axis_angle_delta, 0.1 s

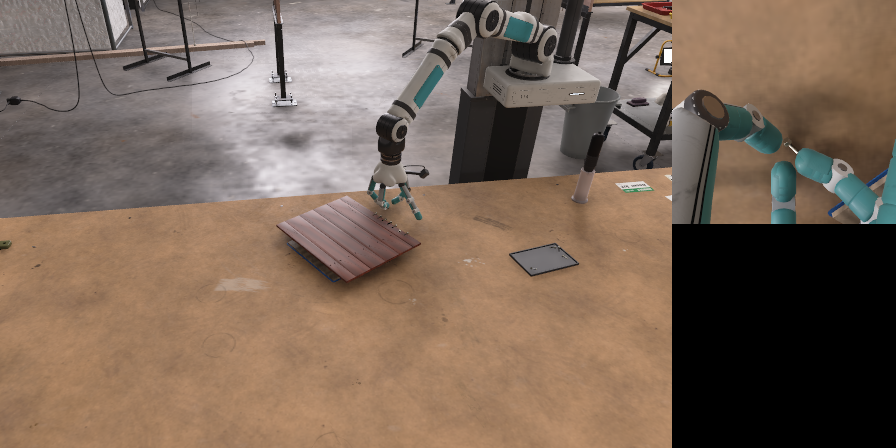R 417 -550 13, 0 2 -100, 26 -97 -2, 16, tips 0 -16 132, 113 -37 129, 9 13 132, -10 13 132, -113 -36 129. Base. Camera 1743 -894 864, -82 11 -56, 14 99 0

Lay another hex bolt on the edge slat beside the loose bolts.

position: 0.2 -0.1 -1.1; rotation: -0.76 -0.64 -0.12 0.1; gripper: 1.7; thumb: 0.0 0.0 0.0; index: 0.1 -0.1 0.0; middle: 0.0 0.0 0.0; ring: 0.0 0.0 0.0; little: -0.1 -0.1 -0.1
base: 0.0 0.0 0.0
